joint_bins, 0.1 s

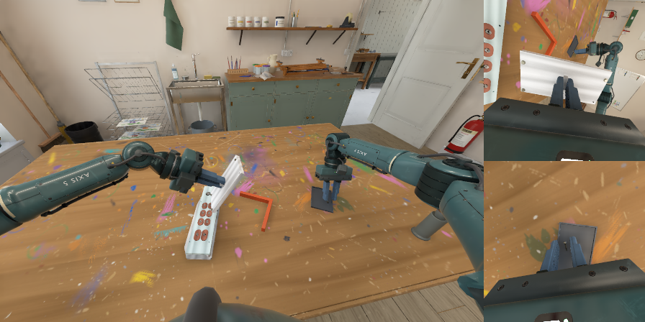R joints 75 47 -89 53 -86 97 -164, 481 -420 796, -37 7 -93, 18 98 0, 22. L joints 74 38 -80 97 -64 45 42, 473 -17 951, 0 -85 -53, 0 -53 85, 6. Torso joints 344. Base. Camera 115 -16 1287, 79 -15 -60, -18 -98 0

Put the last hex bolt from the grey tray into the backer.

128 128 128 128 128 128 128 51 128 128 128 128 128 128 128 0 128 128 128 128
